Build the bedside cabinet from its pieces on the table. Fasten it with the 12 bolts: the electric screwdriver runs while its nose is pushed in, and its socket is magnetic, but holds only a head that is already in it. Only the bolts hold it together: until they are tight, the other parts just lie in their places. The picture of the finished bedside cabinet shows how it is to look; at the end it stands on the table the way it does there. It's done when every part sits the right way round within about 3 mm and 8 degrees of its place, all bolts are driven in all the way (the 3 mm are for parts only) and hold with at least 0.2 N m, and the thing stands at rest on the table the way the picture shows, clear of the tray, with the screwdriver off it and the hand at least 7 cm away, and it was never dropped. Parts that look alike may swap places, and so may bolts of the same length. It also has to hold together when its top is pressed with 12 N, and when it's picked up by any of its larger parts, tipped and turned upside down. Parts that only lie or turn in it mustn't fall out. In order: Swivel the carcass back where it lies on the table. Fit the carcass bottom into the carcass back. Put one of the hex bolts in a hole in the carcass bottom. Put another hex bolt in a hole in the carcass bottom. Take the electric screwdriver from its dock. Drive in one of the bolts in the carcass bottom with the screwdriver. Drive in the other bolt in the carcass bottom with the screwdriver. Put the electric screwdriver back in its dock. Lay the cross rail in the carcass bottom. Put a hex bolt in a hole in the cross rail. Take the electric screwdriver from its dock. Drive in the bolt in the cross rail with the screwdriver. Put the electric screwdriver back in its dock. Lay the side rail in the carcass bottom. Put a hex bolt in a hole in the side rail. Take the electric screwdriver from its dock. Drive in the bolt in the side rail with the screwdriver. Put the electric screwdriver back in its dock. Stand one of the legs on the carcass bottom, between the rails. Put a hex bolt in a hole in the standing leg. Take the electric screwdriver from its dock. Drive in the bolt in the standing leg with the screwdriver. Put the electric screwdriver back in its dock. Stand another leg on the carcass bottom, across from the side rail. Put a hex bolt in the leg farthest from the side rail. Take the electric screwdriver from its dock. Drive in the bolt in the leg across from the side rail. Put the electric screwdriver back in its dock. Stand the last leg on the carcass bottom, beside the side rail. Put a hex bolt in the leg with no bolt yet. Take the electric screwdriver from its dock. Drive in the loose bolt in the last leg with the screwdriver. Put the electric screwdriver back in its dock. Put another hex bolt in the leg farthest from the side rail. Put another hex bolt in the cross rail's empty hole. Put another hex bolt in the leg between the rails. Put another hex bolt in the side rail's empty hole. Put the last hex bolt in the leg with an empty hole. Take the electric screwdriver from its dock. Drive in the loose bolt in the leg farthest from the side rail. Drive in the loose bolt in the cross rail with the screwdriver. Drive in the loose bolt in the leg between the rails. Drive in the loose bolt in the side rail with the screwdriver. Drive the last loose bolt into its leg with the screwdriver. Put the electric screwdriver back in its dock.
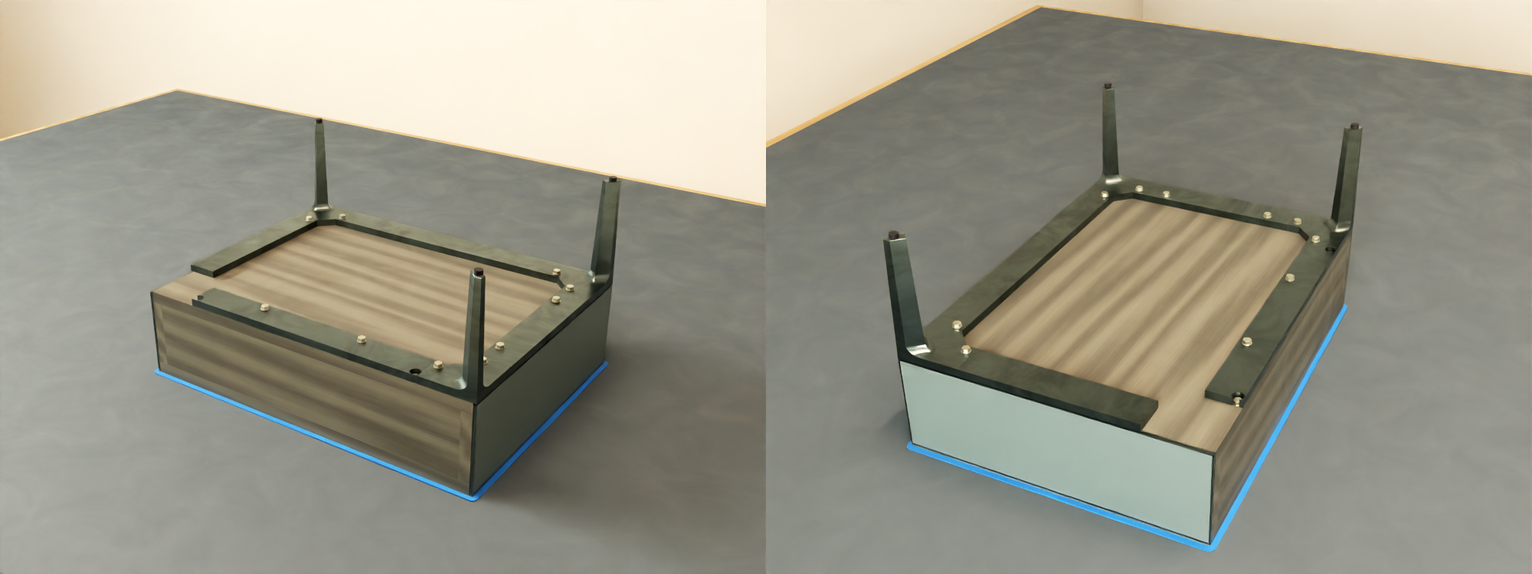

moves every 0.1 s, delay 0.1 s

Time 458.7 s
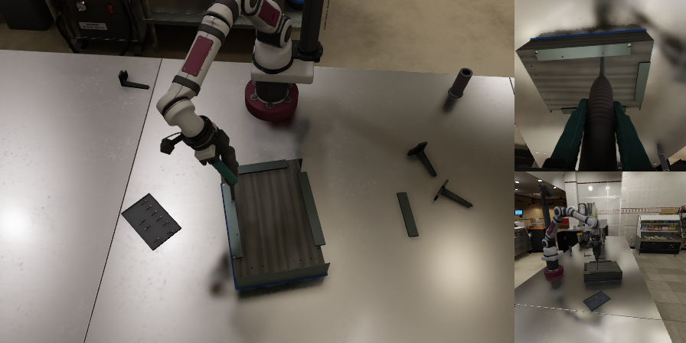C557 R488724390541591500500500600032

R500502500
hold
R500501500
R500502500
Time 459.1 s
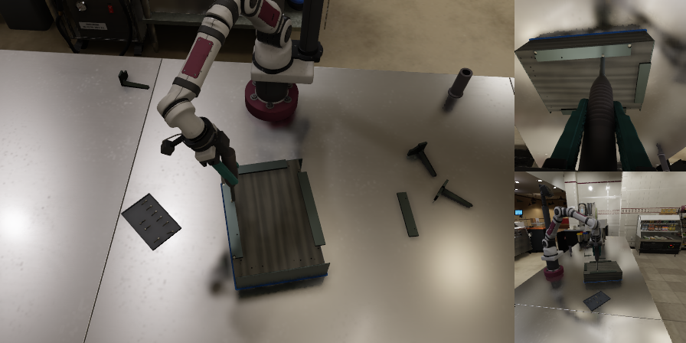C557 R488725390541591500500500600032

R500502500
R499503500
hold
hold
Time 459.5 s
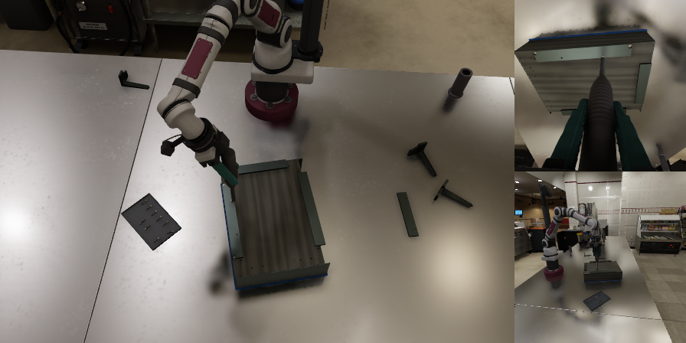C557 R488726390541591500500500600032

R500503500
hold
R500503501
hold
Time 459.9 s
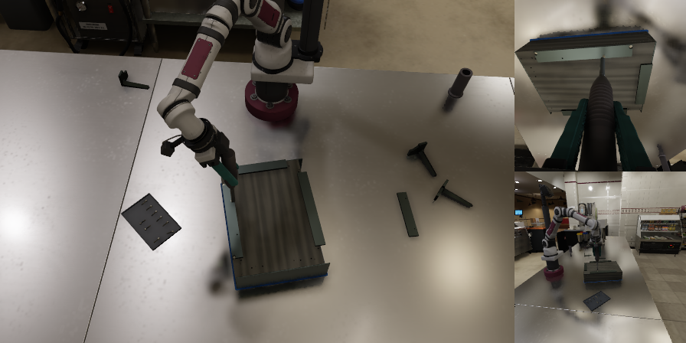C557 R488726390541591499500502600032

R500503502
hold
R501504501
hold
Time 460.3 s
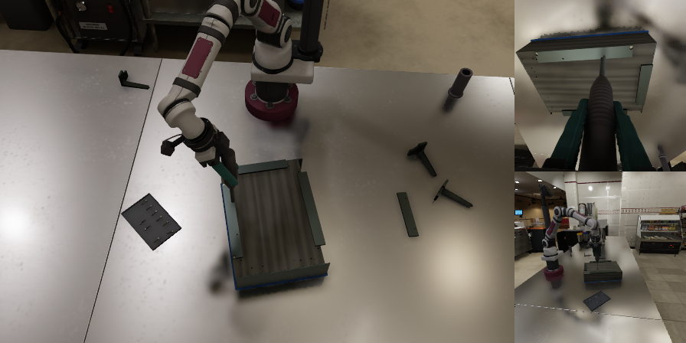C557 R488726390540591499500502600032

hold
hold
hold
hold
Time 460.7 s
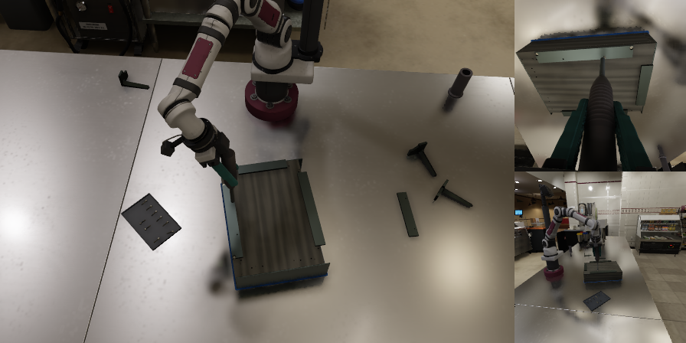C557 R488726390540592499500502600032

hold
hold
hold
hold
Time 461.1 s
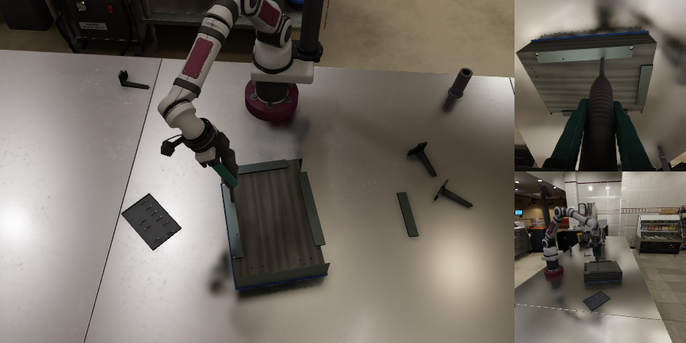C557 R488726390540592499500502600032

hold
hold
hold
R501504502
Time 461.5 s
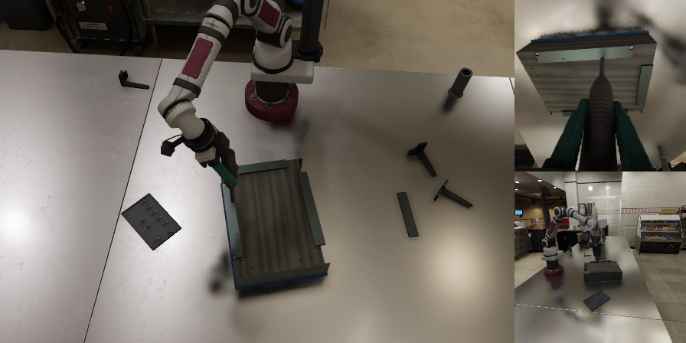C557 R488726390540592499500502600032

hold
hold
hold
hold
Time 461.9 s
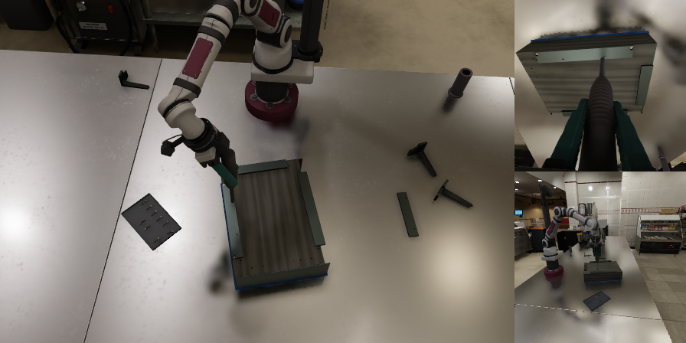C557 R488726390540592498500502600032

hold
hold
hold
hold
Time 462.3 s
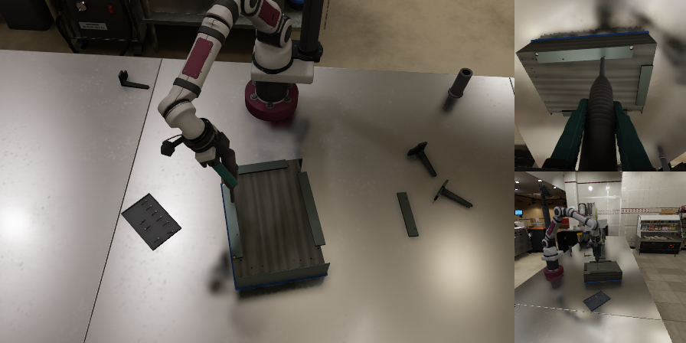C557 R488726390540592498500502600032

hold
hold
hold
hold
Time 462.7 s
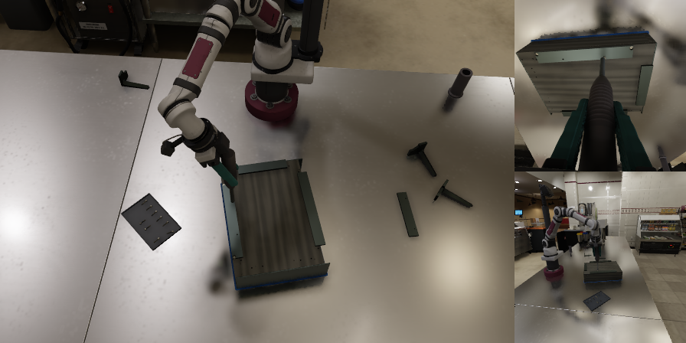C557 R488726390540592498500502600032

hold
hold
hold
hold
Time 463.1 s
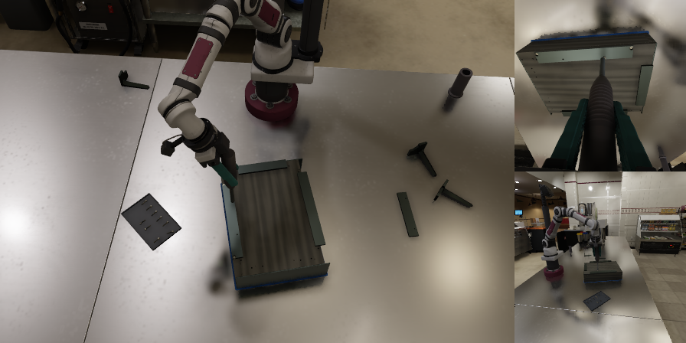C557 R488726390540592498500502600032

hold
hold
hold
hold
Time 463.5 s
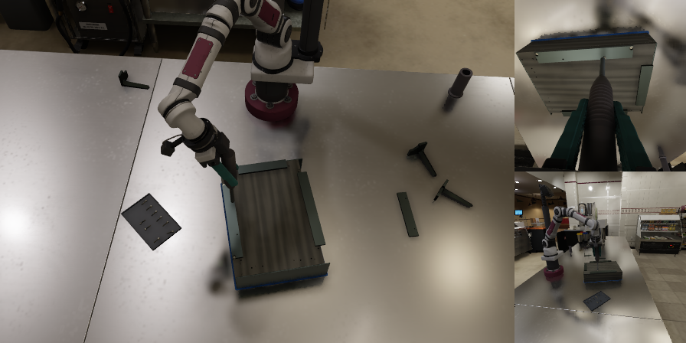C557 R488726390540592498500502600032

hold
hold
hold
hold
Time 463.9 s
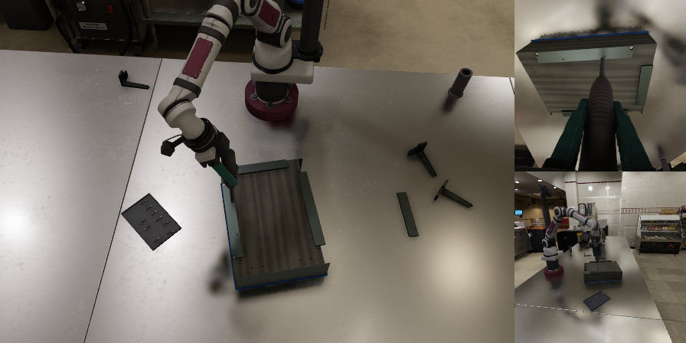C557 R488726390540592498500502600032

hold
hold
hold
hold
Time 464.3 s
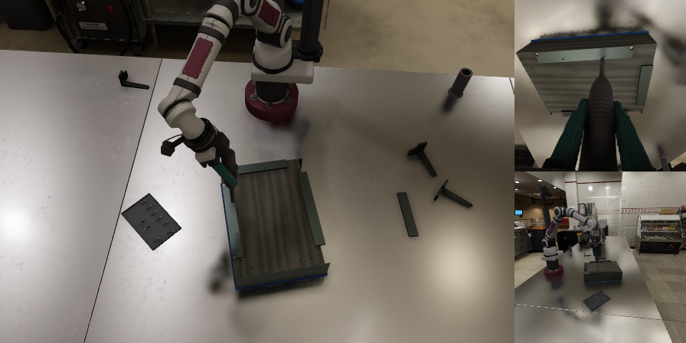C557 R488726390540592498500502600032

hold
hold
hold
hold
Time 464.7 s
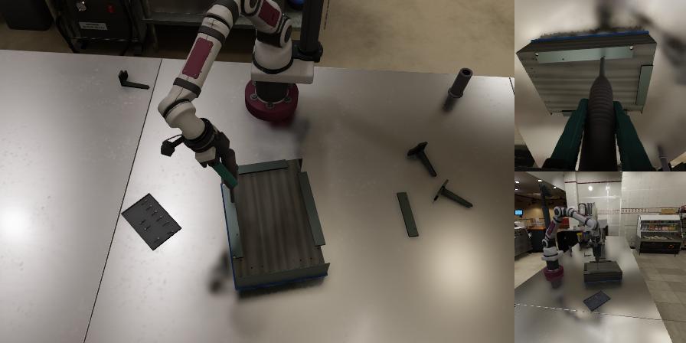C557 R488726390540592498500502600032

hold
hold
hold
hold
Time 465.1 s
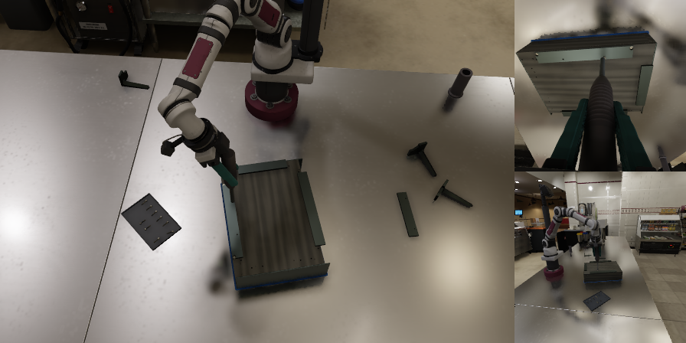C557 R488726390540592498500502600032

R501500501
R501496501
R501490501501500499500
R500485501
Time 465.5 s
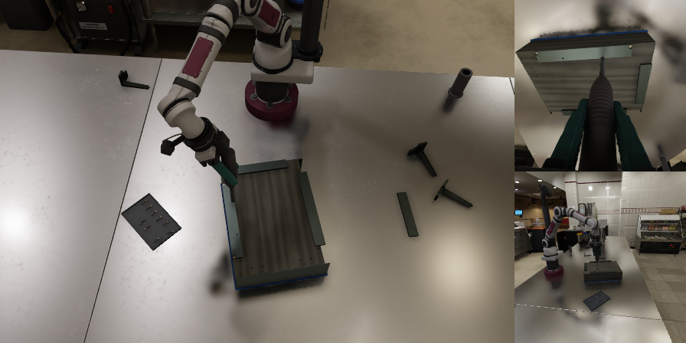C557 R488724390541591500500500600032

R499482501
R498484501500500499500
R499490501
R500496501500500499500
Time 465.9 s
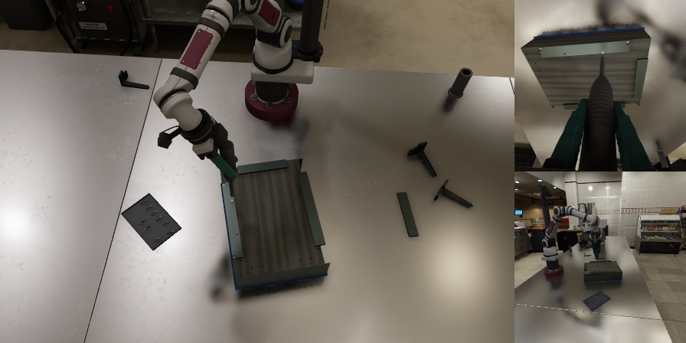C557 R488718391542591499500501600032

R500501500
R499503500
R500503500
hold
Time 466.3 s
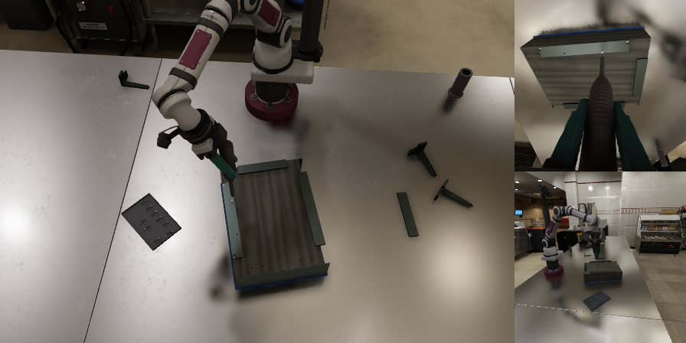C557 R488719391542591499500501600032

R500499500
hold
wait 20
R500501500
R500505500
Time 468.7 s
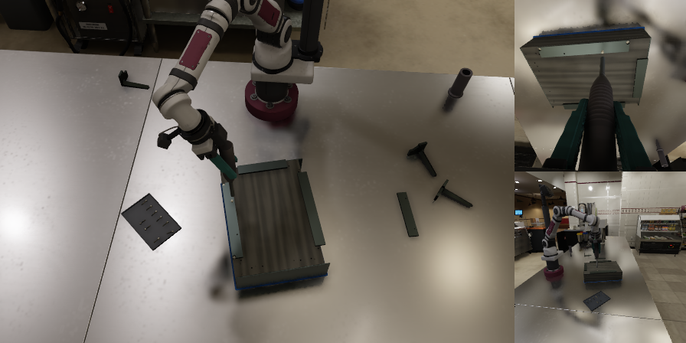C557 R488719391542591499500501600032

R501508500
R500510500
R500509500
R500507500
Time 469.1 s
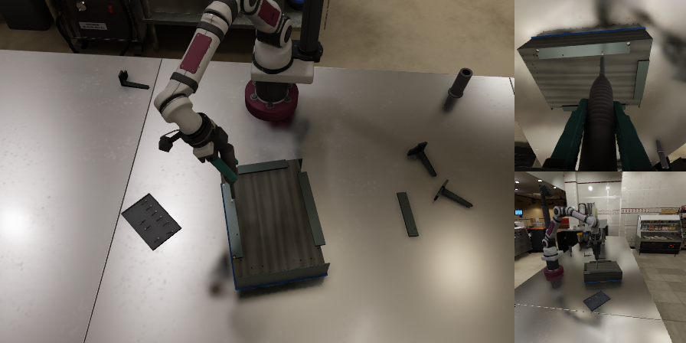C557 R488723391542591499500501600032

R500504500
R499503500
R499503500
R500503500
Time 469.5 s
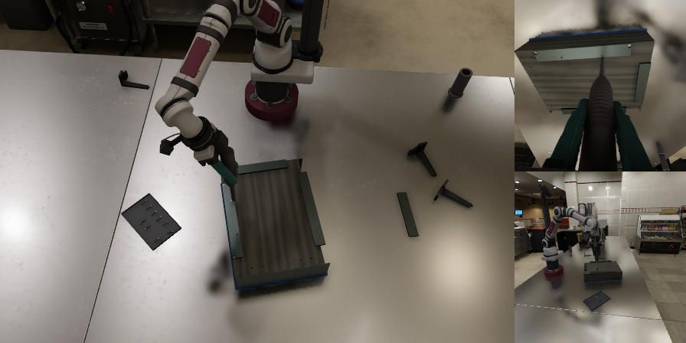C557 R488725391542591499500501600032

hold
R500503500
hold
hold
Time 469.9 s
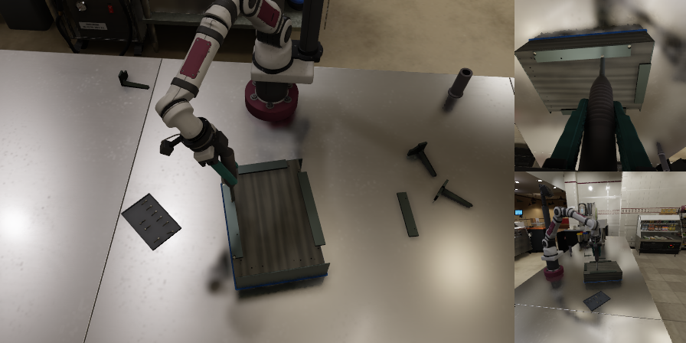C557 R488726391542591499500501600032

R500503501501500500500
hold
hold
R501504501
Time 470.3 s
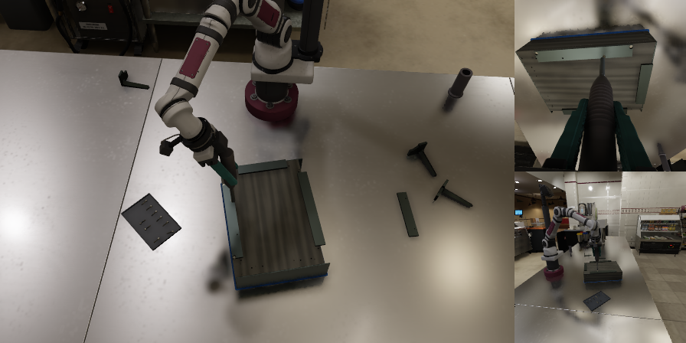C557 R488726391542591498501502600032

hold
hold
hold
R500504502
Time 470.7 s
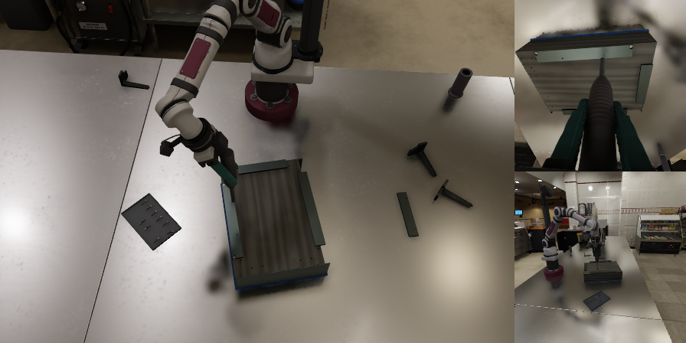C557 R488726390542591498500502600032

hold
hold
hold
hold
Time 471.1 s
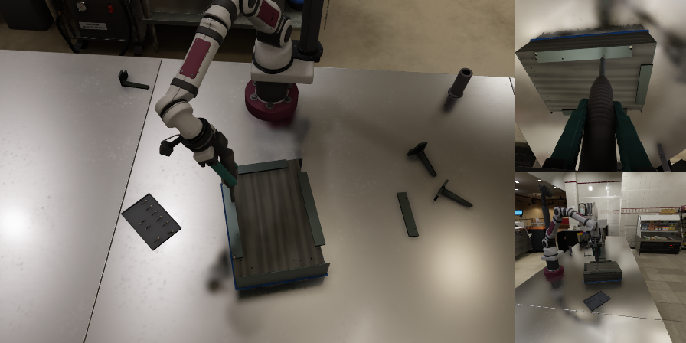C557 R488726391542591498500502600032

R501504502
hold
hold
hold
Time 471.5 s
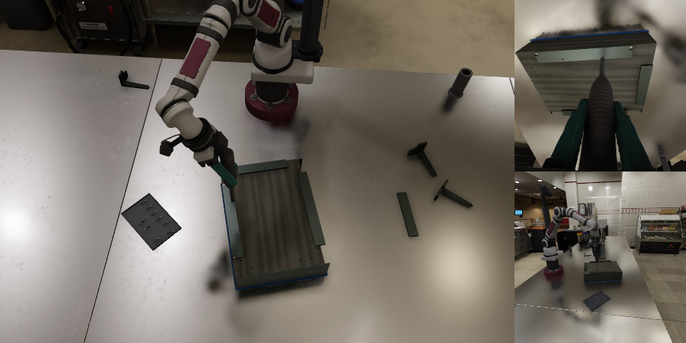C557 R488726390542591498500502600032

R501504502
hold
hold
hold
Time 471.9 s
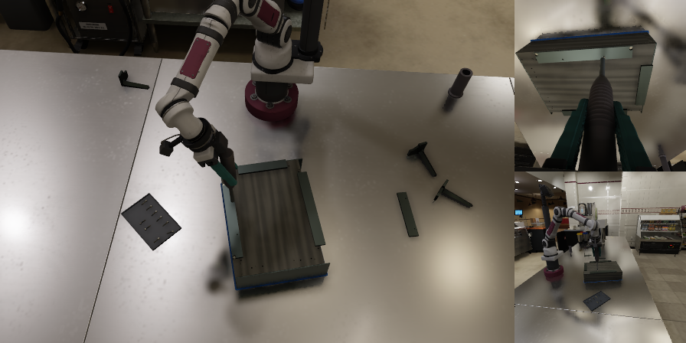C557 R488726390541591498500502600032

hold
hold
hold
hold
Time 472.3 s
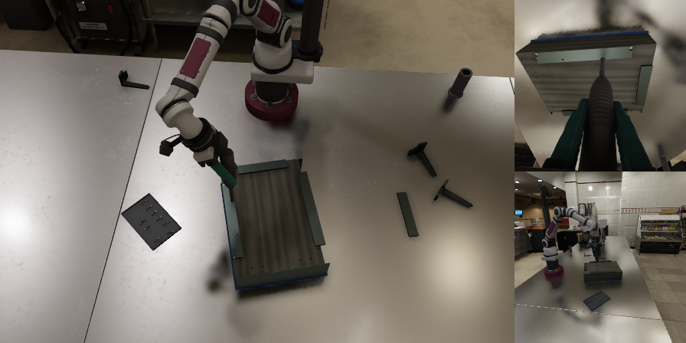C557 R488726390541591498500502600032

hold
hold
hold
hold
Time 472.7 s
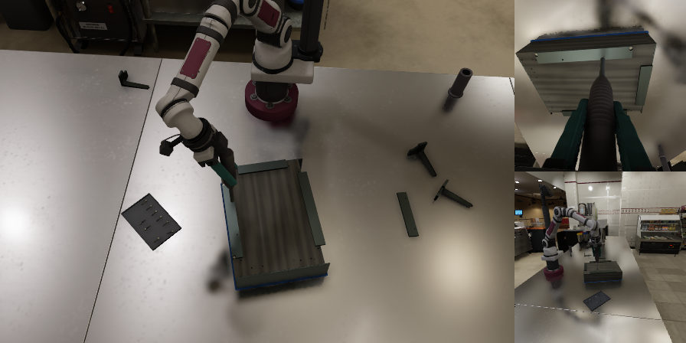C557 R488726390541591498500502600032

hold
hold
hold
hold
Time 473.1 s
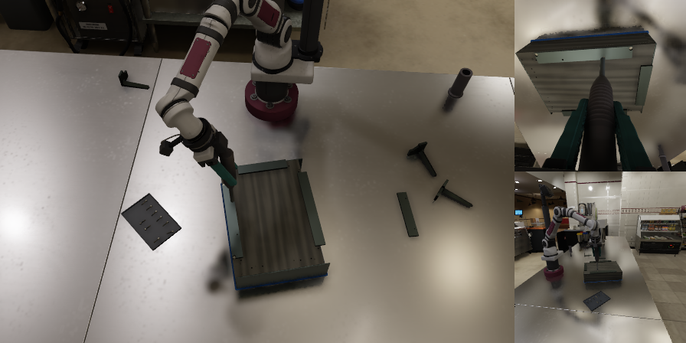C557 R488726390541591498500502600032

hold
hold
hold
hold
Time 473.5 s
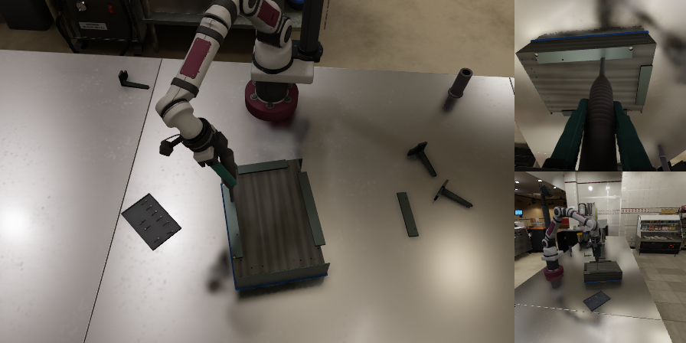C557 R488726390541591498500502600032

R502503502
hold
R501504501
hold
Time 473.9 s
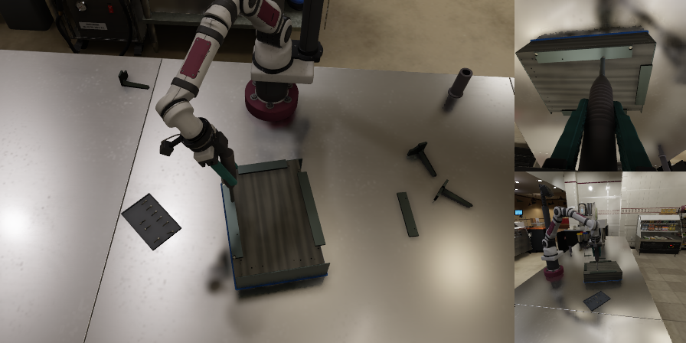C557 R488726391542591498500502600032

hold
hold
hold
hold
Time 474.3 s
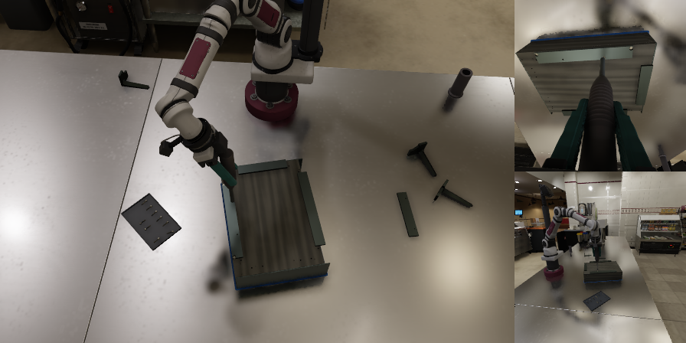C557 R488726390541591498500502600032

R502503502
hold
R501504502
hold
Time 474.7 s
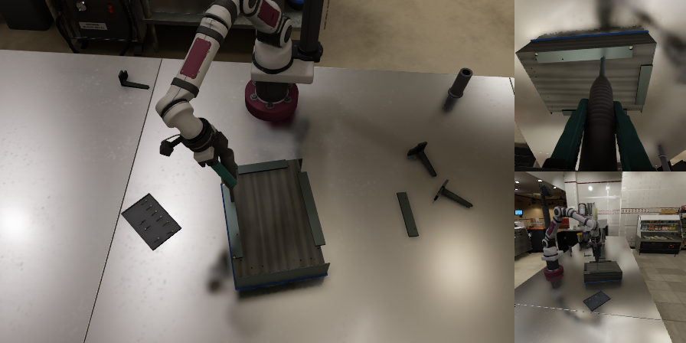C557 R488726390542591498500502600032

hold
hold
hold
hold
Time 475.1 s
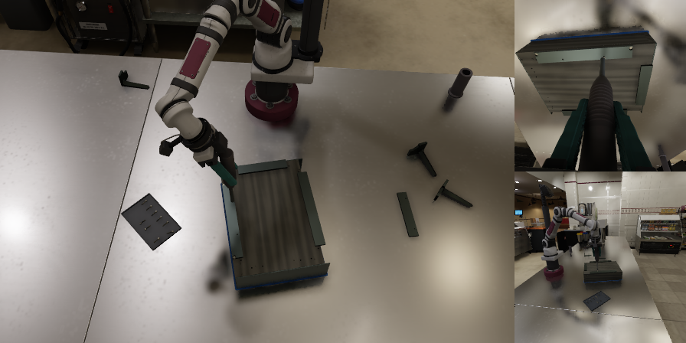C557 R488726390542591498500502600032

hold
R502503502
hold
hold
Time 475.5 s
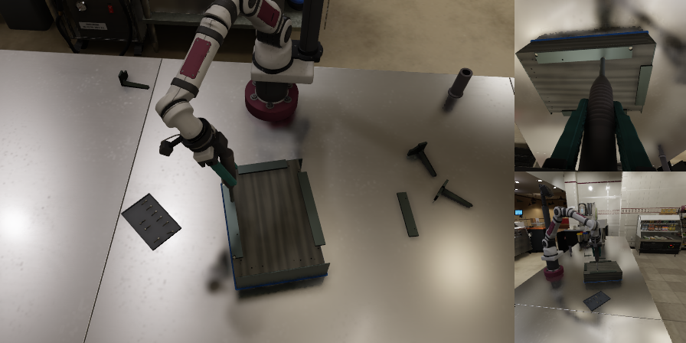C557 R488726391541591498500502600032

hold
hold
hold
hold
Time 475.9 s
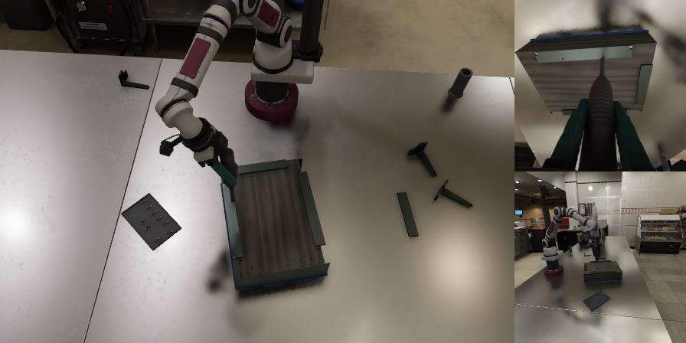C557 R488726391542591498500502600032

hold
R501504501
hold
hold
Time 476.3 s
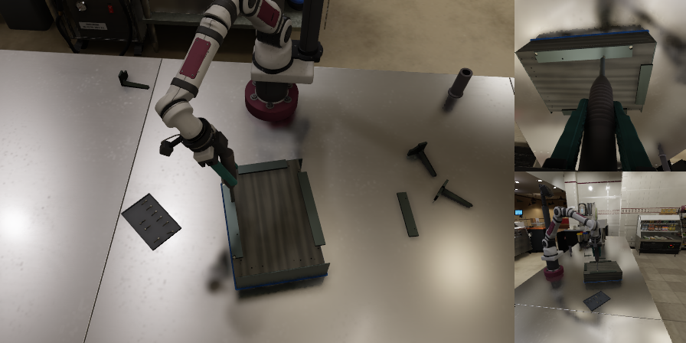C557 R488726390542591498500502600032

hold
hold
hold
hold
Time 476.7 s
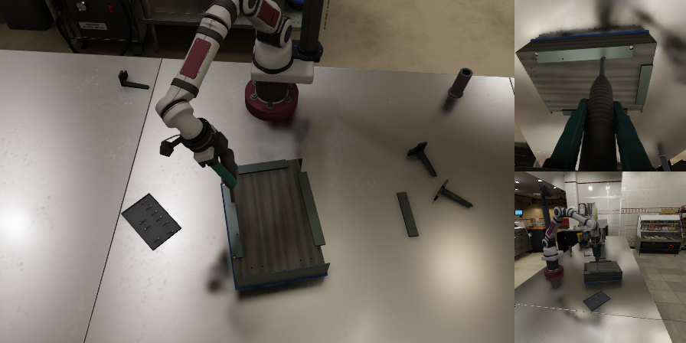C557 R488726390542591498500502600032

hold
hold
hold
R501504502
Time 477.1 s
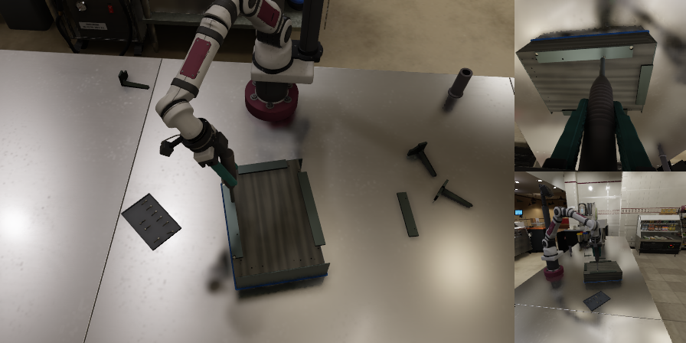C557 R488726390542591498500502600032

hold
hold
hold
hold
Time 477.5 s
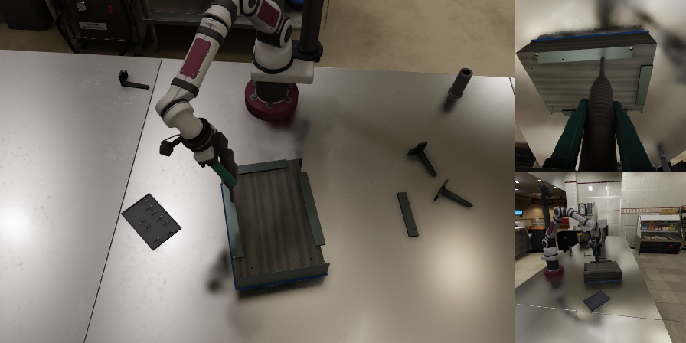C557 R488726390541591498500502600032

hold
hold
hold
hold
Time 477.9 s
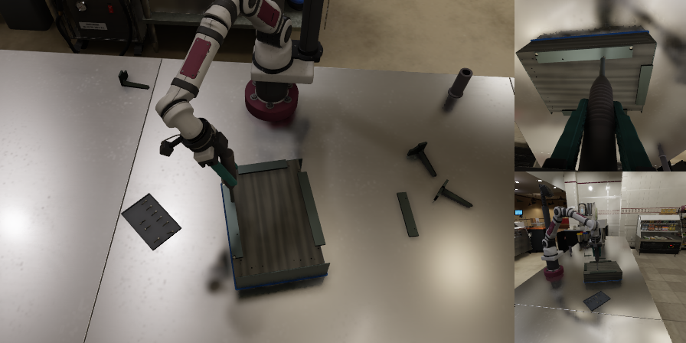C557 R488726390541591498500502600032

hold
hold
hold
hold
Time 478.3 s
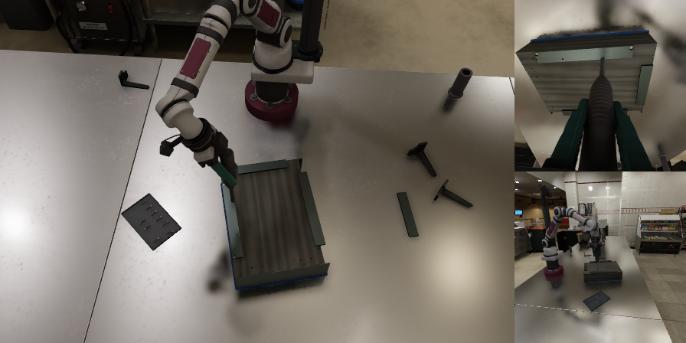C557 R488726390542591498500502600032

R501503502
hold
R501504502
hold
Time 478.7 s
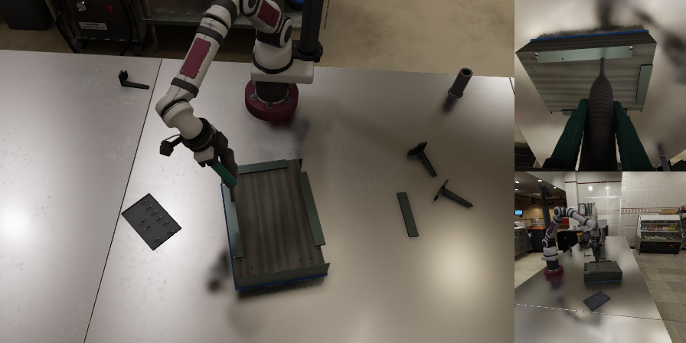C557 R488726390542591498500502600032

hold
hold
hold
hold
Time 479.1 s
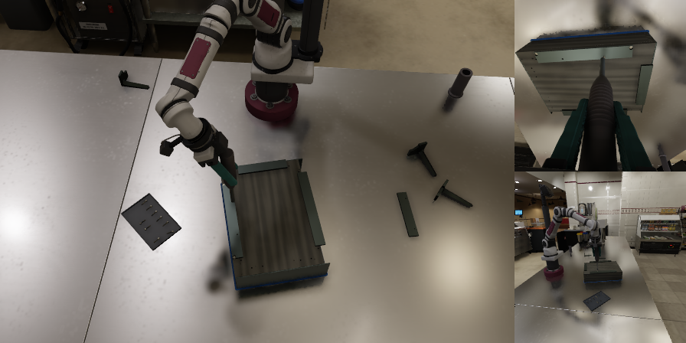C557 R488726390542591498500502600032

hold
hold
hold
hold
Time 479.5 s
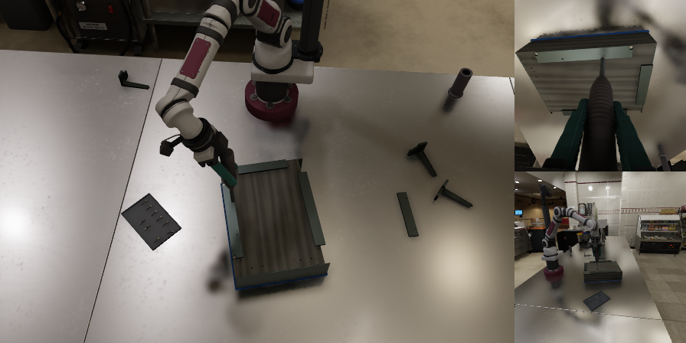C557 R488726390542591498500502600032

hold
hold
hold
hold
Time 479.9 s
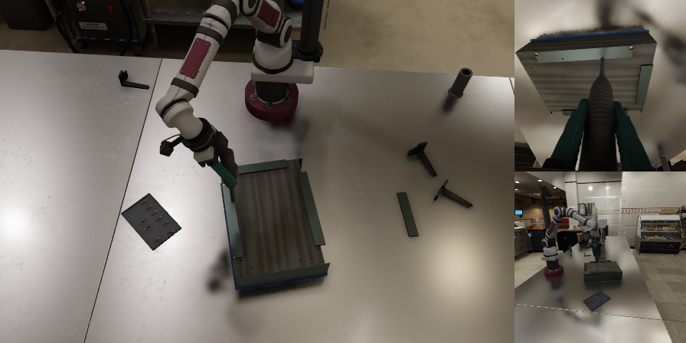C557 R488726390542591498500502600032

hold
hold
hold
hold
